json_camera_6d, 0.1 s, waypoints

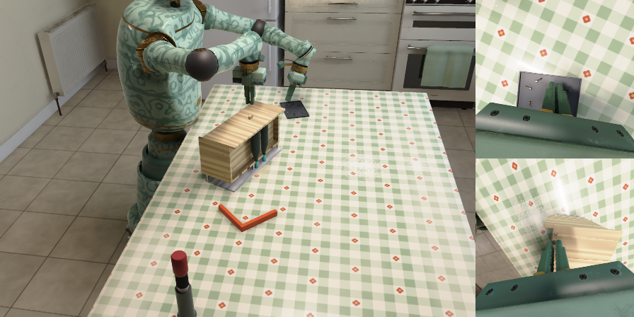R 44 -209 1755, 4 84 54, 96 12 -26, 6. L 216 -258 2087, -29 88 38, -4 -41 91, 3. Base. Camera 1723, -4 -84 -54
{"right": {"position": [0.044, -0.209, 1.755], "rotation": [0.284, -0.528, 0.800, 0.958, 0.123, -0.259], "gripper": 0.006}, "left": {"position": [0.216, -0.258, 2.087], "rotation": [-0.957, -0.245, -0.154, -0.042, -0.410, 0.911], "gripper": 0.003}, "base": [0.000, 0.000, 0.000]}

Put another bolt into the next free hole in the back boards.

{"right": {"position": [0.045, -0.208, 1.756], "rotation": [0.289, -0.521, 0.803, 0.956, 0.124, -0.265], "gripper": 0.010}, "left": {"position": [0.207, -0.270, 2.069], "rotation": [-0.940, -0.313, 0.139, 0.210, -0.206, 0.956], "gripper": 0.000}, "base": [0.000, 0.000, 0.000]}
